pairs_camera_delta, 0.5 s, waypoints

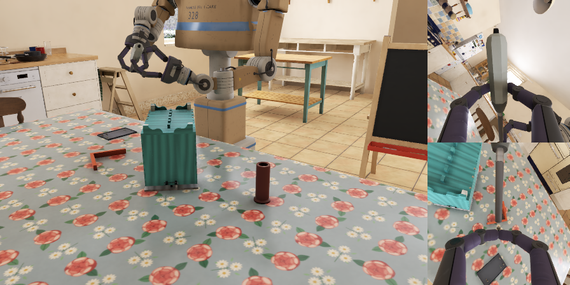R -309 -259 1303, -21 96 -19, -93 -26 -27, 0, tips 0 -7 129, 0 5 130. L -250 -279 1150, -91 -33 -25, 28 -93 21, 23, tips 0 20 145, 0 -19 146. Base. Camera 494, -1 -94 -33

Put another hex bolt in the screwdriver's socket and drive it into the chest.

R: position x=+0 y=-1 z=+0 rotation rx=+0.0 ry=+0.1 rz=-0.2 grip=+1 thumb thumb_x=+0 thumb_y=+4 thumb_z=-2 index index_x=+0 index_y=-7 index_z=-5 | L: position x=-2 y=-1 z=+4 rotation rx=-0.1 ry=+0.1 rz=+0.0 grip=-15 thumb thumb_x=+0 thumb_y=-25 thumb_z=-11 index index_x=+0 index_y=+39 index_z=-23
